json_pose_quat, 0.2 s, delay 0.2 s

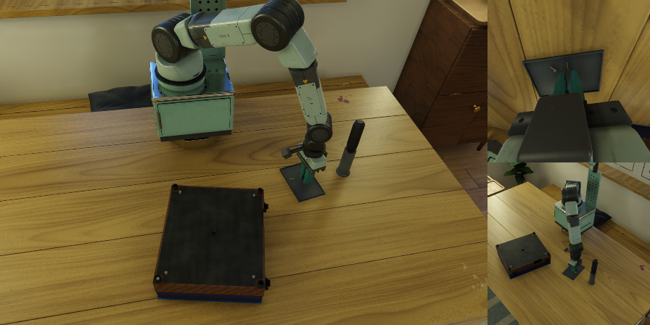R 305 333 28, 0 0 -100, 98 22 0, 10. Camera 1063 -76 973, -66 17 -73, 20 98 5
{"arm": {"position": [0.305, 0.333, 0.028], "rotation": [0.001, -0.624, -0.781, 0.001], "gripper": 0.010}}

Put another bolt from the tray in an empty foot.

{"arm": {"position": [0.306, 0.333, 0.020], "rotation": [0.000, -0.626, -0.780, 0.001]}}
